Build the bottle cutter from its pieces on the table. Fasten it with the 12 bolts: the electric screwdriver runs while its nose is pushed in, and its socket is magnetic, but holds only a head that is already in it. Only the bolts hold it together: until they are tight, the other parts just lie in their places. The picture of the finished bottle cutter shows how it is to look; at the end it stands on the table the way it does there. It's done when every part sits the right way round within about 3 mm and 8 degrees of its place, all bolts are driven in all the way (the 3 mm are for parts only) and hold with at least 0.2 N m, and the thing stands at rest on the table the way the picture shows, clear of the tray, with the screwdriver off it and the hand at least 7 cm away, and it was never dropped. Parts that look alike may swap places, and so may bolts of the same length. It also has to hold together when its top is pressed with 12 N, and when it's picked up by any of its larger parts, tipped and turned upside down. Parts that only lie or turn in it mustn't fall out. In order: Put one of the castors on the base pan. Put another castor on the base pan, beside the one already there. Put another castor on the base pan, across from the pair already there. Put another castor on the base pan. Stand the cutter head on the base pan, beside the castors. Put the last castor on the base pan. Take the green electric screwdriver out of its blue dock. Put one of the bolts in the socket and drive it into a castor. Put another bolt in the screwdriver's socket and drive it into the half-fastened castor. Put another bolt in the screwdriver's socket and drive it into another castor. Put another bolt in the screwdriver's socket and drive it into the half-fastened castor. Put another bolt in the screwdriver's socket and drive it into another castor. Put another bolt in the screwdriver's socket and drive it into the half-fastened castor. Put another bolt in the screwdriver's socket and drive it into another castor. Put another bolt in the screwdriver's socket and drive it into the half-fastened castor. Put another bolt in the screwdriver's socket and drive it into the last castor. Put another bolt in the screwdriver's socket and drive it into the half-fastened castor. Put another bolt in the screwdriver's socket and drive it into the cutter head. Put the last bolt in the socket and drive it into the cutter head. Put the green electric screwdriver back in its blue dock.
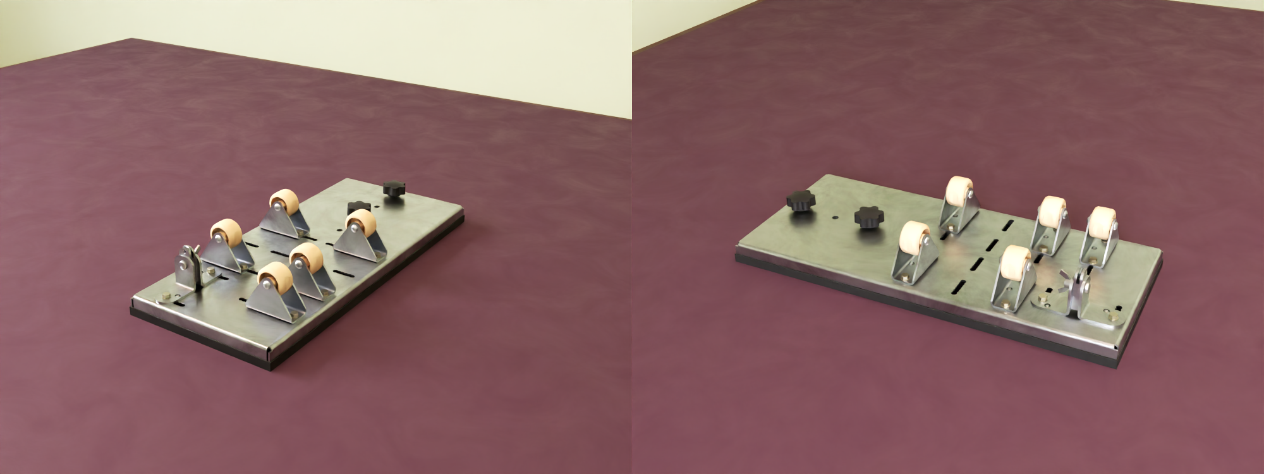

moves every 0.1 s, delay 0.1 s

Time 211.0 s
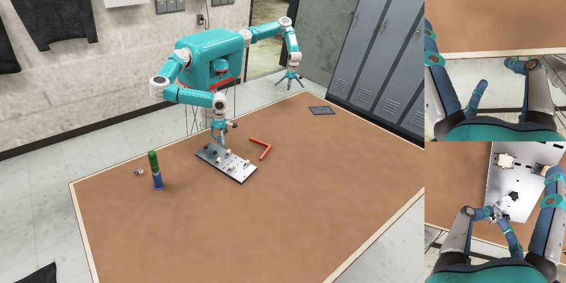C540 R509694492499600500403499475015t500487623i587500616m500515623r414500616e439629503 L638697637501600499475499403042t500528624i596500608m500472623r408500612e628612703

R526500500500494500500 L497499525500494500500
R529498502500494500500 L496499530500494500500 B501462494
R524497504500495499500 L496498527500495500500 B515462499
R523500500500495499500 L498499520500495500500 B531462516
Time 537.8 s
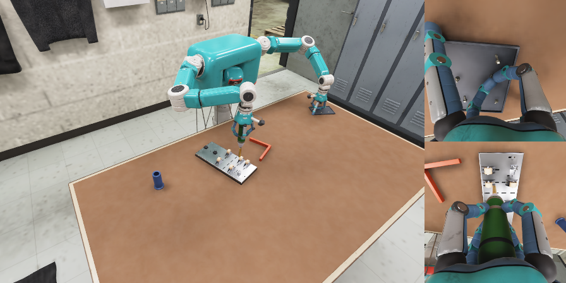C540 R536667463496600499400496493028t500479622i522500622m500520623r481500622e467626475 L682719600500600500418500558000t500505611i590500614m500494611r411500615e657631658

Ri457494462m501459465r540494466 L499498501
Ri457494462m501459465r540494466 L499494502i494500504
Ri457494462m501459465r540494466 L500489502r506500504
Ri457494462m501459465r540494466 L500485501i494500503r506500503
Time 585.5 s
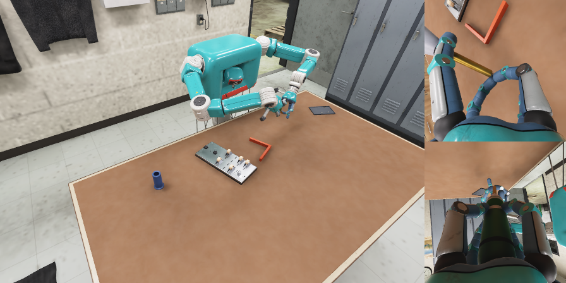C540 R584658508544563564482436575028t500479621i522500622m500520623r481500622e490641478 L601683531462577448431514571000t500505611i575500622m500494611r424500622e656639622

Ri457494462m501460467r540494465
Rt500531479i457494463m501460467r540494465
Ri457494463m501460468r540494466
Ri457494463m501460468r540494466
Ri457494462m501460467r540494465
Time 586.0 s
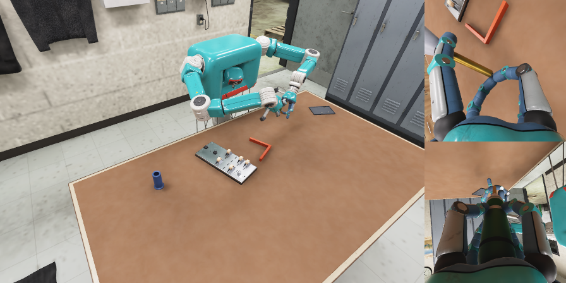C540 R584658508544563564482436575028t500479621i522500622m500520623r481500622e490641478 L601683531462577448431514571000t500505611i575500622m500494611r424500622e656639622

Rt500531478i457494462m501460467r540494465
Ri457494462m501460467r540494465
Ri457494462m501460467r540494465
Ri457494462m501460467r540494465
Ri457494462m501460467r540494465
Ri457494462m501460467r540494465
Ri457494462m501460467r540494465
Ri457494462m501460467r540494465
Ri457494462m501460467r540494465
Ri457494462m501460467r540494465
Ri457494462m501460467r540494465
Ri457494462m501460467r540494465
Ri457494462m501460467r540494465
Ri457494462m501460467r540494465
Ri457494462m501460467r540494465
Ri457494462m501460467r540494465
Ri457494462m501460467r540494465
Ri457494462m501460467r540494465
Ri457494462m501460467r540494465
Ri457494462m501460467r540494465
Ri457494462m501460467r540494465
Ri457494462m501460467r540494465
Ri457494462m501460467r540494465
Ri457494462m501460467r540494465
Ri457494462m501460467r540494465
Ri457494462m501460467r540494465
Ri457494462m501460467r540494465
Ri457494462m501460467r540494465
Ri457494462m501460467r540494465
Ri457494462m501460467r540494465
Ri457494462m501460467r540494465
Ri457494462m501460467r540494465
Ri457494462m501460467r540494465
Ri457494462m501460467r540494465
Ri457494462m501460467r540494465
Ri457494462m501460467r540494465
Ri457494462m501460467r540494465
Ri457495462m501460467r540494465
Ri457495462m501460467r540494465
Ri457495462m501460467r540494465
Ri457495462m501460467r540494465
Ri457495462m501460467r540494465 L499498500500500501500
Ri457495462m501460467r540494465 L498497500501498501500
Rt500531479i457495462m501460467r540494465 L498497500501497501500
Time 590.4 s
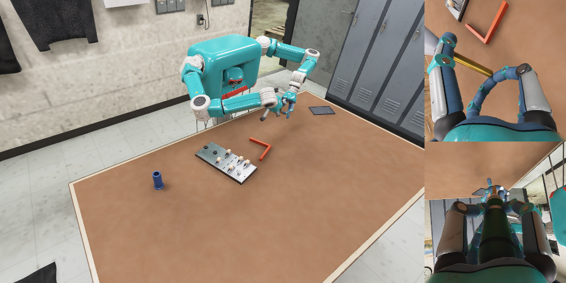C540 R584658508544563564482436575028t500479621i522500622m500520623r481500622e490641478 L601683531462577448431514571000t500505611i575500622m500494611r424500622e656639622

Ri457495462m501460467r540494465 L498497500501498502500
Ri457495462m501460467r540494465 L498498500
Ri457495462m501460467r540494465 L499498500500500500500t500494495m500507495
Ri457495462m501460467r540494465 L499498500498504497500t500498498m500503498
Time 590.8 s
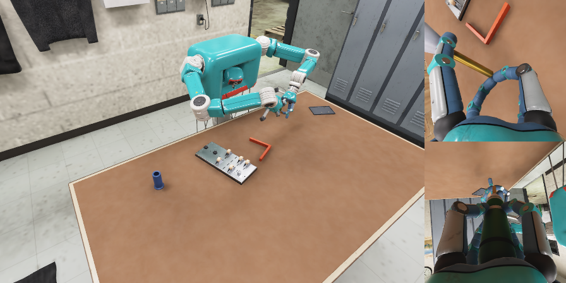C540 R584658508544563564482436575028t500479621i522500622m500520623r481500622e490641478 L600683530462577448429511569000t500505611i575500622m500494611r424500622e656639621

Ri457495462m501460467r540494465 L500498500496508495500t500501500m500499500
Ri457495462m501460467r540494465 L500499500496507496500t500502500m500498500
R499497501i457495462m501460467r540494465 L500500501498503497500t500503500m500496500
R498496499i457495462m501460467r540494465 L502503506t500504499m500495500
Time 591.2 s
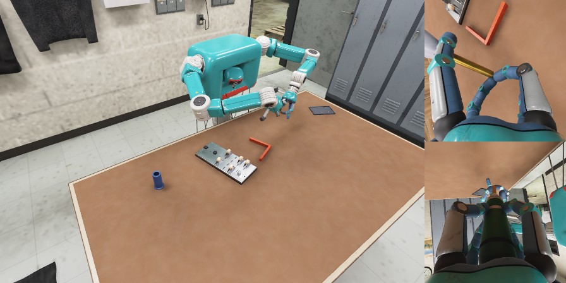C540 R584658508544563564482436575028t500479621i522500622m500520623r481500622e490641478 L600683530461576448435517574000t500507611i575500622m500494611r424500622e656639621

R496494497i457495462m501460467r540494465 L505507511501500500500t500505499i510500495m500495500r491500495
R496492496i457495462m501460467r540494465 L506512515501499501500i514500492r488500493
R496492496i457495462m501460467r540494465 L506514519t500502500i514500492r488500493
R496493496i457495462m501460467r540494465 L508518526501497502500i511500493r489500493
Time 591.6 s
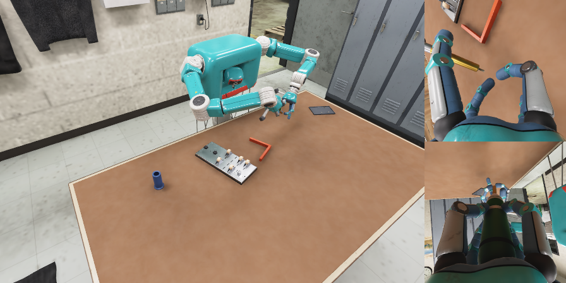C540 R583657506544563564482436575028t500479621i522500622m500520623r481500622e490640478 L602686534462577449435517574009t500512610i582500619m500489611r419500619e656640625

R496494496499499500500i457495462m501460467r540494465 L510523533503495503500i508500494r490500493
R495494495498498499500i457495462m501460467r540494465 L514521533507488507500i507500495r492500494
R494495494496497499500i457495462m501460467r540494465 L519516529511481511500
R492497491493496498500i457495462m501460467r540494465 L523510524516472515500
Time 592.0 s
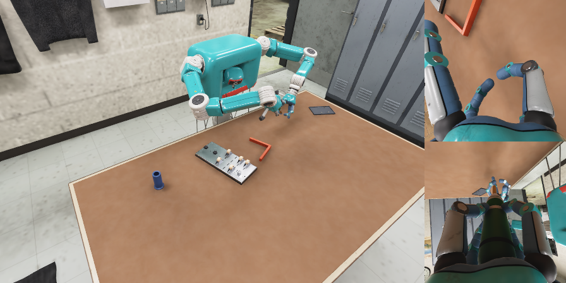C540 R582655504543564564481437576028t500479621i522500622m500520623r481500622e489639478 L607696546462577449427510568011t500512611i593500611m500488611r406500611e657642638

R490499490491493497500i457495462m501460467r540494465 L526505520520465518500e501491518
R487500487488491496500i457495462m501460467r540494465 L528503518522461519500
R486500484486489495500i457495462m501460467r540494465 L528502518522460518500
R485500483485487496500i457495462m501460467r540494465 L528502518521459517500
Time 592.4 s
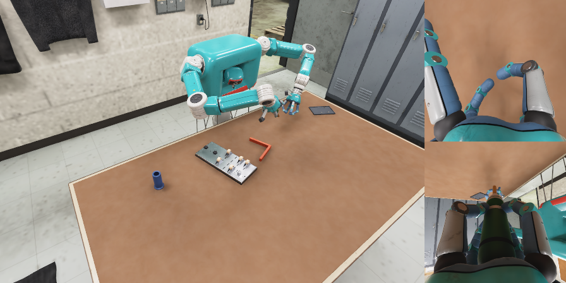C540 R578656499540570559471449581028t500479621i522500622m500520623r481500622e487636477 L618699555466582454406474523011t500512611i596500609m500488611r405500610e658639647

R484500482484485496500i457495462m501460467r540494465 L529502518521458517500
R484501481484484496500i457495462m501460467r540494465 L529503518520458517500
R484501480485484497500t500531478i457495462m501460467r540494465 L529502518519457515500
R483501481485484497500i457495462m501460467r540494465 L529502518518456514500e500488509
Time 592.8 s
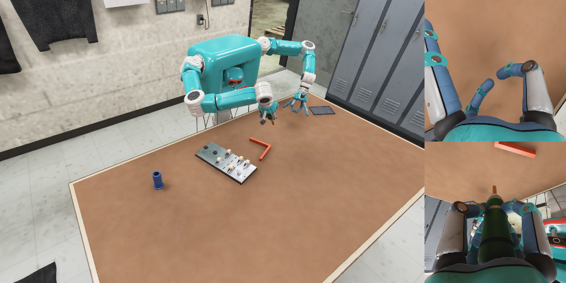C540 R571657491533581549451470582028t500479621i522500622m500520623r481500622e484633476 L631701563471587461423454456011t500512611i596500609m500488611r405500610e658636653

R483500482485483497500i457495462m501460467r540494465 L529501518518456513500
R483500482485483498500i457495462m501460467r540494465 L528501517517456512500
R484500481486482499500i457495462m501460467r540494465 L529501518517455512500
R483501481487482500500i457495462m501460467r540494465 L528502519516454511500
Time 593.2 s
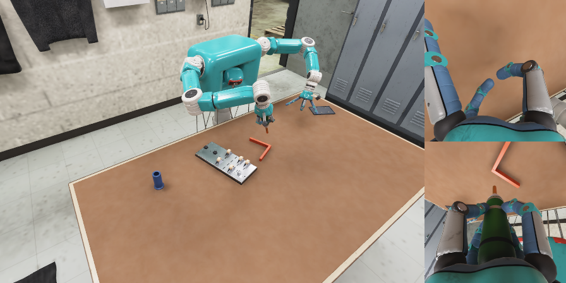C540 R564659482525589537430490571028t500479621i522500622m500520623r481500622e482630475 L644703570477592468478463410011t500512611i596500609m500488611r405500610e657632657

R483501481487482501500i457495462m501460467r540494465 L528502518515454510500
R483501482487482501500i457495462m501460467r540494465 L528502517514454509500
R483500482487481501500i457495462m501460467r540494465 L529502518514453508500
R483500482488480502500i457495462m501460467r540494465 L529502518514453507500
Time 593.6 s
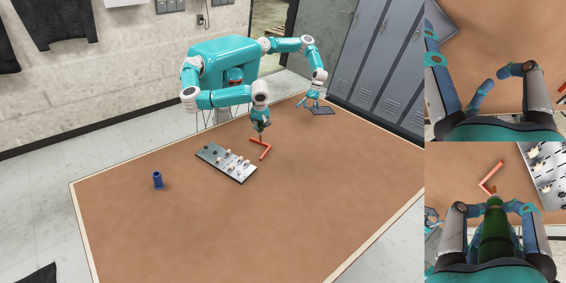C540 R557661473516596525414501550028t500479621i522500622m500520623r481500622e480628475 L657705578481595475547486413011t500512611i596500609m500488611r405500610e657630660

R484500481489480503500i457495462m501460467r540494465 L529502519513452506500e500493500
R484501482490481503500i457495462m501460467r541494465 L528502519512452505500
R484501483490482504500i457495462m501460467r541494465 L529502518511451504500
R485501485491484504500i457495462m501460467r541494465 L528502518511452503500
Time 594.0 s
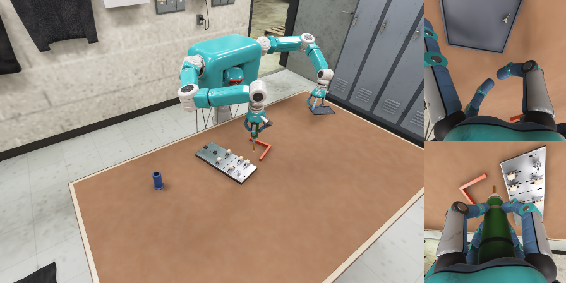C540 R549662465506599512403503522028t500479621i522500622m500520623r481500622e477625475 L670707586487598483593506465011t500512611i596500609m500488611r405500610e657627660

R488499486493485504500i457495462m501460467r541494465 L529502518510452502500
R490499489494488503500i457495462m501460467r541494465 L529502518509451501500
R492499492495491502500i457495462m501460467r541494465 L529502518508451500500
R494500495497494502500i457495462m501460467r541494465 L529501518508452499500
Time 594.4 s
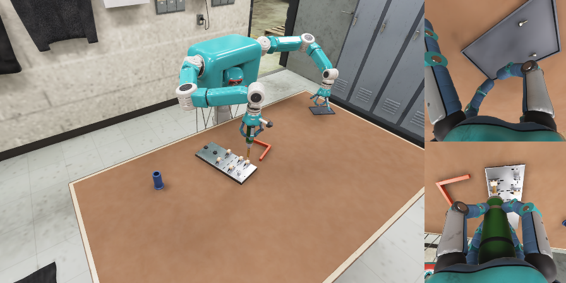C540 R544664458499600502400499500028t500479621i522500622m500520623r481500622e476624475 L683708594493599491593510536011t500512611i596500609m500488611r405500610e657627659

R497501497498496501500i457495462m501460467r541494465 L528501517507453499500
R499501500i457495462m501460467r541494465 L522501513505461498500
R499501501500500500500i457495462m501460467r541494465 L517502510503470498500
R499500501i457495462m501460467r541494465 L510503507502483498500
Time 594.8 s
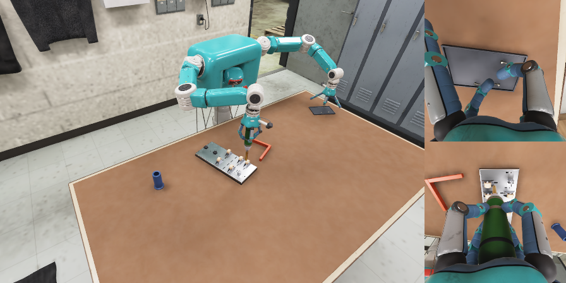C540 R542666456497600498400497494028t500479621i522500622m500520623r481500622e475624475 L695710601498600498550502587011t500512611i596500609m500488611r405500610e657628657

R500500501i457495462m501460467r541494465 L504506504501493499500
R500500501i457495462m501460467r541494465 L500506501
Ri457495462m501460467r541494465 L499503501
Ri457495462m501460467r541494465 L499500501500500500500
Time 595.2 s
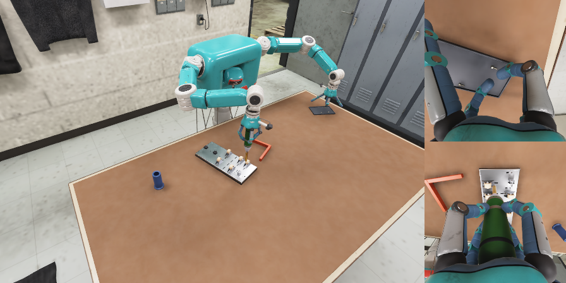C540 R543667456497600498400497494028t500479621i522500622m500520623r481500622e475625475 L697713603500600500535500594011t500512611i596500609m500488611r405500610e658630656

Ri457495462m501460467r541494465
Ri457495462m501460467r541494465
Ri457495462m501460467r541494465
Ri457495462m501460467r541494465
Ri457495462m501460467r541494465
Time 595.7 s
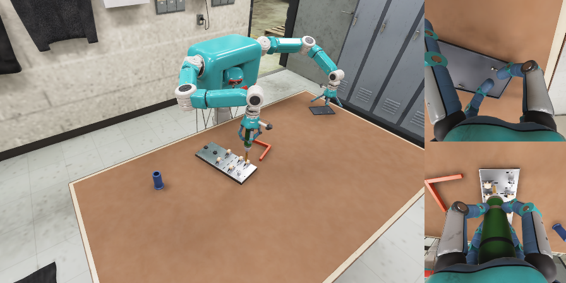C540 R542667456497600499400497494028t500479621i522500622m500520623r481500622e475625475 L697713603500600500535500594011t500512611i596500609m500488611r405500610e658630656

Ri457495462m501460467r541494465
Ri457495462m501460467r541494465
Ri457495462m501460467r541494465
Ri457495462m501460467r541494465
Ri457495462m501460467r541494465
Ri457495462m501460467r541494465
Ri457495462m501460467r541494465
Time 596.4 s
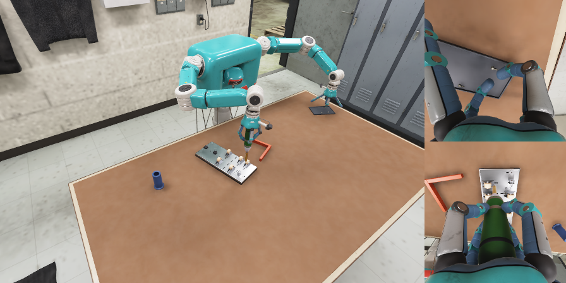C540 R542667456497600498400497494028t500479621i522500622m500520623r481500622e475625475 L697713603500600500535500594011t500512611i596500609m500488611r405500610e658630656

Ri457495462m501460467r541494465
Ri457495462m501460467r541495465
Ri457495462m501460467r541495465
Ri457495462m501460467r541495464
R499499502i457495462m501460467r541495464
R500504503i457495462m501460467r541495465
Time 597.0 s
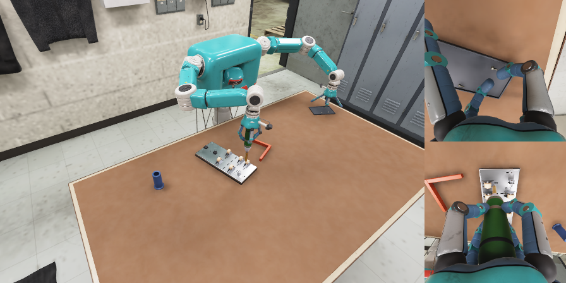C540 R542667456497600498400497494028t500479621i522500622m500520623r481500622e475625475 L697713603500600500535500594011t500512611i596500609m500488611r405500610e658630656

R501509503i457495462m501460467r541495465
R501512503i457495462m501460467r541495464
R500511502i457495462m501459467r541495464
R499509501i457495462m501459467r541495464
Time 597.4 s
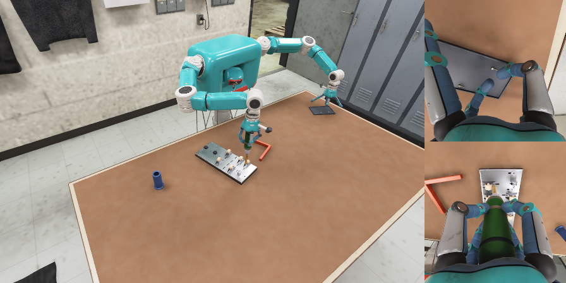C540 R543672457497600498400497494028t500479621i522500622m500520623r481500622e475627475 L697713603500600500535500594011t500512611i596500609m500488611r405500610e658630656

R499506501i457495462m501459467r541495465
R499503501i457495462m501459466r541495464
R500501501i457495462m501459466r541495464
R500500501i457495462m501459466r541495464
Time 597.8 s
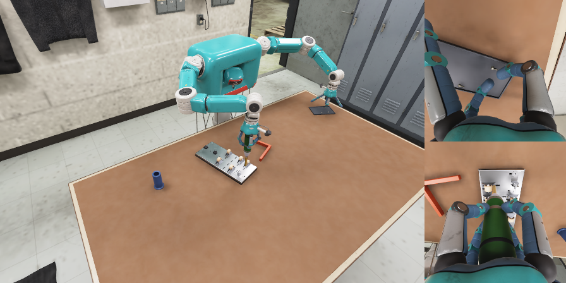C540 R543676457497600499400497494028t500479621i522500622m500520623r481500622e474629475 L697713603500600500535500594011t500512611i596500609m500488611r405500610e658630656

R499500501i457495462m501459467r541495465
R499499501i457495462m501459466r541495464
R499499501i457495462m501459466r541495464
R500500501i457495462m501459466r541495464
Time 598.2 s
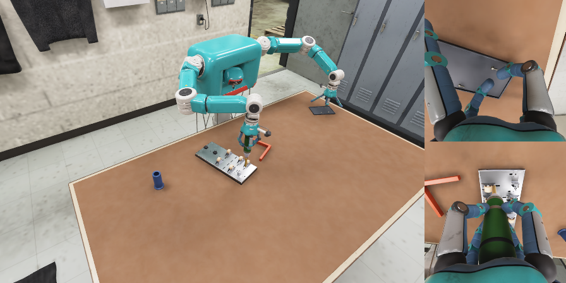C540 R543677457497600498400497494028t500479621i522500622m500520623r481500622e474630475 L697713603500600500535500594011t500512611i596500609m500488611r405500610e658630656

R500500501i457495462m501459466r541495464
Ri457495462m501459466r541495464
R499497501i457495462m501459466r541495464
Ri457495462m501459466r541495464
Ri457495462m501459466r541495464
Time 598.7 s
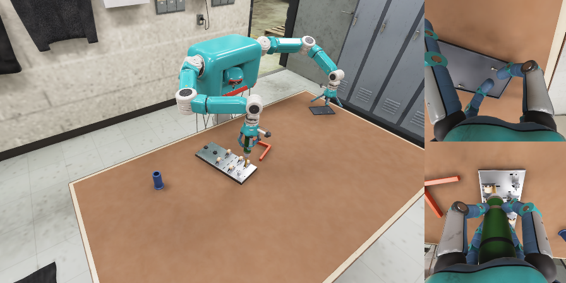C540 R543678457497600498400497494028t500479621i522500622m500520623r481500622e474630475 L697713603500600500535500594011t500512611i596500609m500488611r405500610e658630656

Ri457495462m501459466r541495464
Ri457495462m501459466r541495464
R500500501i457495462m501459466r541495464
R500502501i457495462m501459466r541495464
R499504501i457495462m501459466r541495464
R499505501t500531479i457495462m501459467r541495465
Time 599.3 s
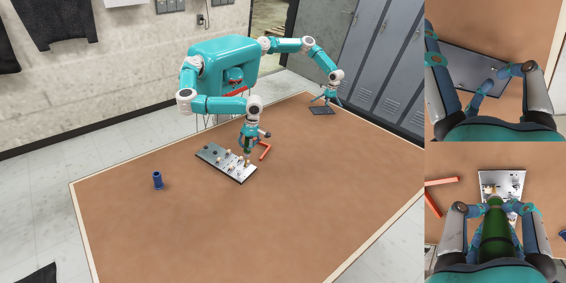C540 R543678457497600498400497494028t500479621i522500622m500520623r481500622e474630475 L697713603500600500535500594011t500512611i596500609m500488611r405500610e658630656

R499505500i457495462m501459466r541495464
Ri457495462m501459466r541495464
R499504501i457495462m501459466r541495464
R499504501i457495462m501459466r541495464
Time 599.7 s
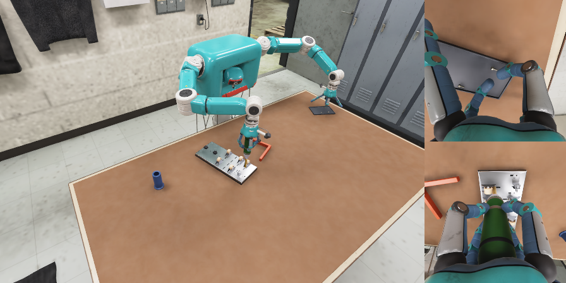C540 R543679457497600498400497494028t500479621i522500622m500520623r481500622e474631475 L697713603500600500535500594011t500512611i596500609m500488611r405500610e658630656

R499505501i457495462m501459466r541495464
Ri457495462m501459466r541495464
Ri457495463m501459467r541495465
R498505500i457495463m501459467r541495465
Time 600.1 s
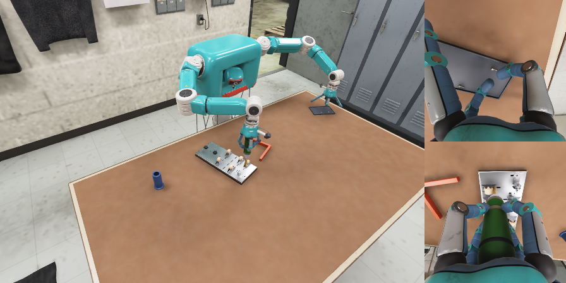C540 R543680457497600498400497494028t500479621i522500622m500520623r481500622e474631475 L697713603500600500535500594011t500512611i596500609m500488611r405500610e658630656

Ri457495462m501459466r541495464
Ri457495462m501459466r541495464
R499505501i457495463m501459467r541495465
R499506501t500530480i457495463m501459467r541495465
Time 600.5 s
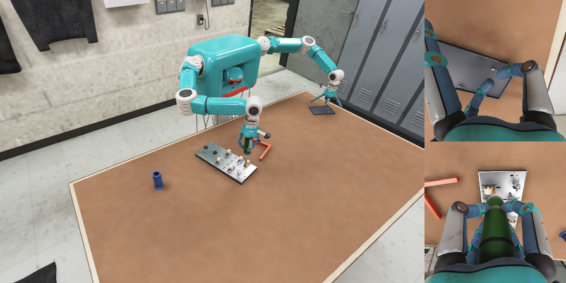C540 R543680457497600498400497494028t500479621i522500622m500520623r481500622e474631475 L697713603500600500535500594011t500512611i596500609m500488611r405500610e658630656

Ri457495463m501459467r541495465
Rt500531479i457495462m501459466r541495464
Ri457495463m501459467r541495465
Ri457495462m501459466r541495464
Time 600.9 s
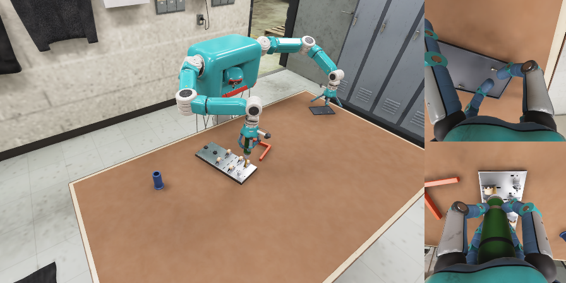C540 R543680457498600498400497494028t500479621i522500622m500520623r481500622e474631475 L697713603500600500535500594011t500512611i596500609m500488611r405500610e658630656

Ri457495462m501459466r541495464
Ri457495462m501459466r541495464
Rt500530480i457495463m501459467r541495465
Ri457495463m501459467r541495465
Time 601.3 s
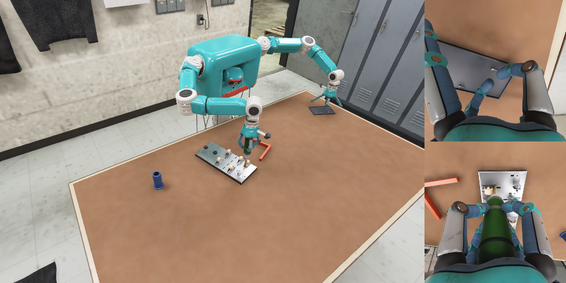C540 R543680457498600498400497494028t500479621i522500622m500520623r481500622e474631475 L697713603500600500535500594011t500512611i596500609m500488611r405500610e658630656

Rt500531479i457495462m501459466r541495465
R498506500i457495462m501459466r541495465
Ri457495462m501459466r541495465
Rt500530480i457495463m501459467r541495465
